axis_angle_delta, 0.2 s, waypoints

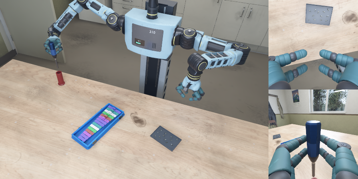R 359 -529 271, 79 62 -6, 62 -79 -1, 23, tips 19 -19 130, 19 20 131, -19 20 131, -19 -19 131. L 361 333 234, 0 1 -100, -18 -98 -1, 23, tips 19 20 109, 19 -20 109, -19 -20 109, -19 20 109. Base. Camera 1196 391 987, -68 -29 -67, -42 91 3

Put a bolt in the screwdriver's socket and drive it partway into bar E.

right position: 0.1 0.5 0.3; rotation: -0.97 0.24 0.11 0.3; gripper: 0.8; thumb: 0.0 2.5 -1.3; index: 0.0 -3.8 -2.3; middle: 0.0 -3.7 -2.2; ring: 0.0 3.8 -2.3
left position: 0.1 0.5 -0.2; rotation: -0.92 0.35 0.20 0.2; thumb: 0.0 0.0 0.0; index: 0.0 0.0 0.0; middle: 0.0 0.0 0.0; ring: 0.0 0.0 -0.1
base: 1.6 3.5 0.0
